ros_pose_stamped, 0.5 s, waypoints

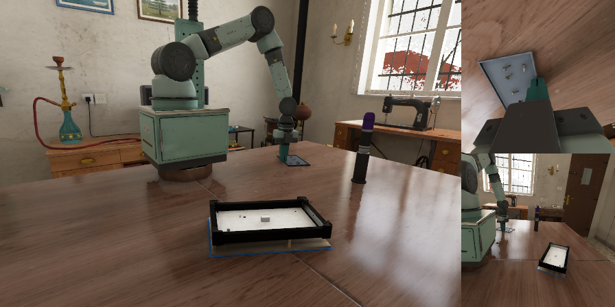R 84 414 16, 0 0 -100, -43 -90 1, 3. Camera 793 -322 307, -81 53 -27, 54 84 2
pose: {position: {x: 0.0836, y: 0.4138, z: 0.0160}, orientation: {x: 0.976, y: -0.219, z: -0.002, w: 0.003}}
gripper: {position: 0.0028}

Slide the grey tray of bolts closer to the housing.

pose: {position: {x: 0.0802, y: 0.3975, z: 0.0160}, orientation: {x: 0.976, y: -0.218, z: 0.003, w: 0.000}}
gripper: {position: 0.0017}
